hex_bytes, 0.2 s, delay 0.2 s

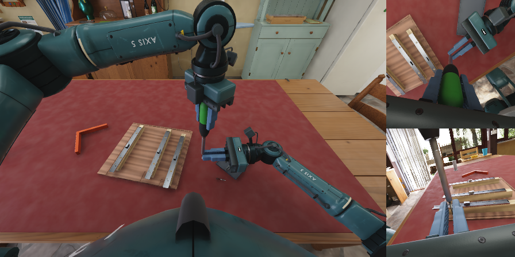R 43 414 289, -100 7 0, 0 -1 100, 9. L 32 258 289, 0 100 1, 60 1 -80, 31. Base. Head 0 45. Camera 524, 0 71 71, 100 0 0

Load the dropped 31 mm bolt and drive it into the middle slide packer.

7BE7CF7737F568A827DEB72377C81F7F67F8800FF9800800800800800
